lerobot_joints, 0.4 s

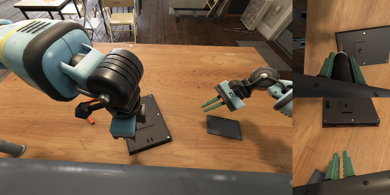R joints 79 59 -65 96 -66 71 -96, 467 -233 107, -14 68 -72, 88 42 23, 9. L joints 123 24 -93 130 -84 86 16, 320 57 208, 1 0 -100, 100 1 1, 31. Torso joints 420. Base. Head 3 54. Camera 180 4 558, 59 3 -81, 5 -100 0
{"right_j1.pos": 79.4, "right_j2.pos": 58.7, "right_j3.pos": -64.7, "right_j4.pos": 95.9, "right_j5.pos": -65.7, "right_j6.pos": 70.9, "right_j7.pos": -96.0, "right_grip.pos": 8, "left_j1.pos": 123.3, "left_j2.pos": 24.1, "left_j3.pos": -92.8, "left_j4.pos": 130.3, "left_j5.pos": -84.4, "left_j6.pos": 85.6, "left_j7.pos": 16.1, "left_grip.pos": 28, "t1.pos": 420.1, "forward.pos": 0.0, "left.pos": 0.0, "turn_left.pos": 0.0, "pan.pos": 2.9, "tilt.pos": 53.9}

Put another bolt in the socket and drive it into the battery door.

{"right_j1.pos": 88.4, "right_j2.pos": 60.5, "right_j3.pos": -69.9, "right_j4.pos": 103.6, "right_j5.pos": -88.5, "right_j6.pos": 80.3, "right_j7.pos": -94.4, "right_grip.pos": 9, "left_j1.pos": 123.0, "left_j2.pos": 26.6, "left_j3.pos": -96.4, "left_j4.pos": 135.6, "left_j5.pos": -88.2, "left_j6.pos": 83.3, "left_j7.pos": 18.9, "left_grip.pos": 1, "t1.pos": 411.7, "forward.pos": 0.0, "left.pos": -0.1, "turn_left.pos": 0.0, "pan.pos": 2.9, "tilt.pos": 53.9}
